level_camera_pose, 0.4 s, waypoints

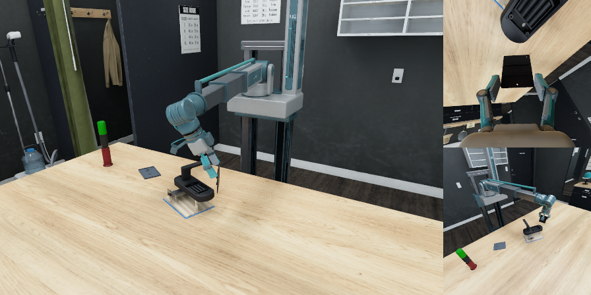R -32 434 944, 44 89 10, 10 -16 98, 66. Base. Camera 1378, -1 35 93, 100 2 0
R492609486544589510510484598066 B500500500

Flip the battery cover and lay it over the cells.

R473607494539589524457495590055 B500501500
